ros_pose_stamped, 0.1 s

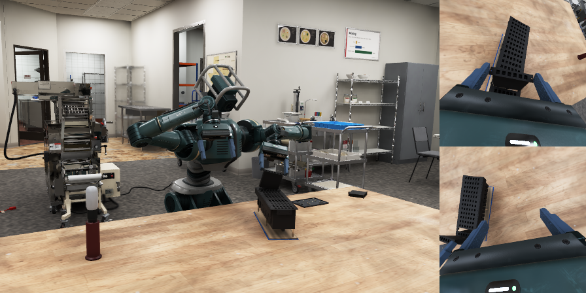R 428 -384 265, 46 -17 -87, -34 -94 0, 110. L 496 -134 192, 49 -57 -66, -61 -77 21, 93. Base. Camera 1445 -1393 502, -70 70 -14, 70 71 2
right_pose: {position: {x: 0.4279, y: -0.3842, z: 0.2653}, orientation: {x: 0.952, y: -0.167, z: 0.251, w: 0.043}}
right_gripper: {position: 0.1100}
left_pose: {position: {x: 0.4961, y: -0.1342, z: 0.1920}, orientation: {x: 0.873, y: -0.257, z: 0.349, w: 0.224}}
left_gripper: {position: 0.0930}
base: {forward: 0.0000, left: 0.0000, turn_left: 0.000}

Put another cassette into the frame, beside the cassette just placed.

right_pose: {position: {x: 0.4280, y: -0.3843, z: 0.2650}, orientation: {x: 0.952, y: -0.167, z: 0.251, w: 0.044}}
left_pose: {position: {x: 0.4919, y: -0.1324, z: 0.1906}, orientation: {x: 0.861, y: -0.260, z: 0.374, w: 0.225}}
left_gripper: {position: 0.0799}
base: {forward: 0.0000, left: -0.0001, turn_left: 0.000}
